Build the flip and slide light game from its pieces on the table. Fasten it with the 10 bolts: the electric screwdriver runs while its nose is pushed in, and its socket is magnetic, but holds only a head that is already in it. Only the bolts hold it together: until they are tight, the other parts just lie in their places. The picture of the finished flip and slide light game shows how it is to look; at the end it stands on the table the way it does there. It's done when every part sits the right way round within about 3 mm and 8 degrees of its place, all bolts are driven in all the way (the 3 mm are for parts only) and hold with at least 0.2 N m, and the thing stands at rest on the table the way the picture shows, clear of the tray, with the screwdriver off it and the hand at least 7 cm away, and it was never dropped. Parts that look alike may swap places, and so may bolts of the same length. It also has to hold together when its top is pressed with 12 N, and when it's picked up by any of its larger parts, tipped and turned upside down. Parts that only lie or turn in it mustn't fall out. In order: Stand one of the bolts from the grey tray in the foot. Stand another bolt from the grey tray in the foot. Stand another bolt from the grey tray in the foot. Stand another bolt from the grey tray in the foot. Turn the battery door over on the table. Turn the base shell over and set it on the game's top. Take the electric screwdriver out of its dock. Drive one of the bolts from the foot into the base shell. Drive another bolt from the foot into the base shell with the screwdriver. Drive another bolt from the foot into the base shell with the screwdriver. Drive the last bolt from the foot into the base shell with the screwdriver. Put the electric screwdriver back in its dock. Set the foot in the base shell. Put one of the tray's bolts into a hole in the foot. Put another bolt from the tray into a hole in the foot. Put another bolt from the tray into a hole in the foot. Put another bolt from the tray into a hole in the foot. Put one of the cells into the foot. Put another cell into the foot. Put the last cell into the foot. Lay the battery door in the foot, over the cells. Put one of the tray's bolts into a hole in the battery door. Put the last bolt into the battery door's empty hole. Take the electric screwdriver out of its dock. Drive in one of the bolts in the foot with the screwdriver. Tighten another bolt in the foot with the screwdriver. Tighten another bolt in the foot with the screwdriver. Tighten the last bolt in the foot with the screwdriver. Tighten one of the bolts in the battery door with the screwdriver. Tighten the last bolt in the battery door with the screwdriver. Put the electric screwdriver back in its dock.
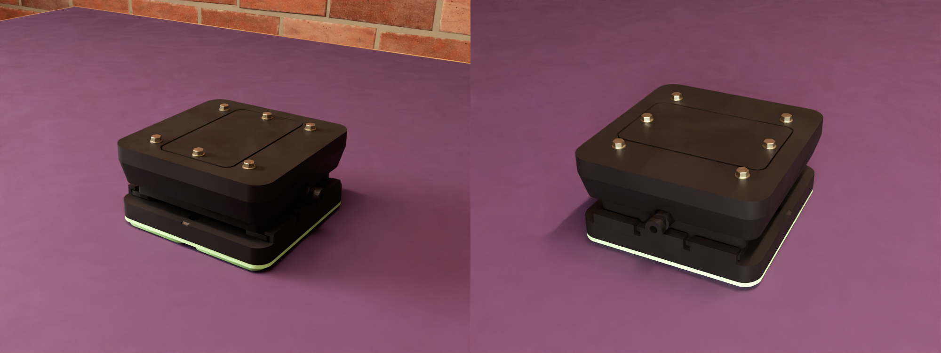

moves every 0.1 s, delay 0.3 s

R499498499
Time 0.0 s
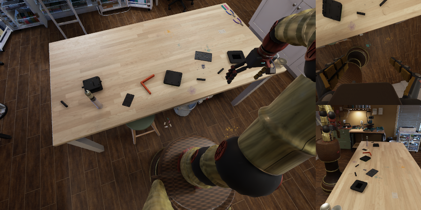C565 R602646354500600500600500509132e556526275

R499498499
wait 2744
B500499500
B503494503
B507485507
B512475511
B516465516
B520456520
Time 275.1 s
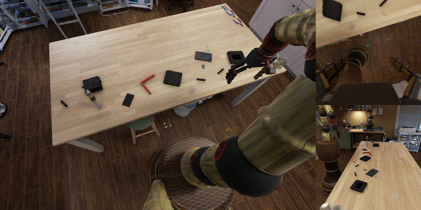C565 R603646354501600500600499509132e558526277

B524448523
B527443526
B529439528
B530436529
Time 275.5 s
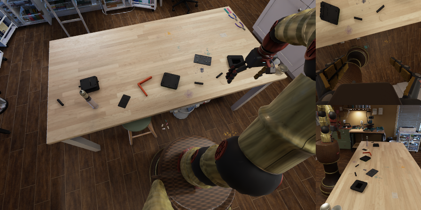C565 R603646354501600500600499509132e557526277

B531435529
B530437528
B528440527
B526445525
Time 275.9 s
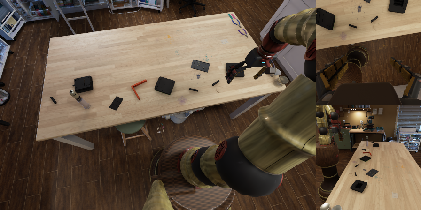C565 R602646354501600500600500509132e556526276

B523451522
B519459518
B514469514
B510479510
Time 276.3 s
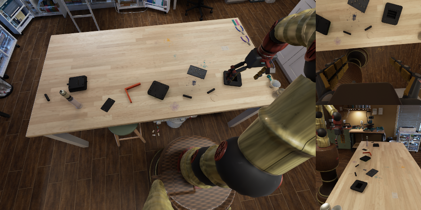C565 R602646354500600499600500509132e553526274

B505489505
hold
hold
hold
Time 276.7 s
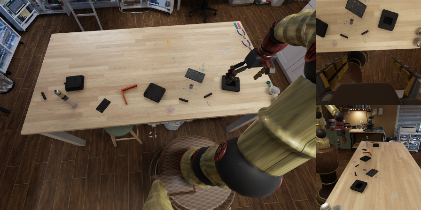C565 R601646353500600499600500509132e554526274

hold
hold
hold
hold
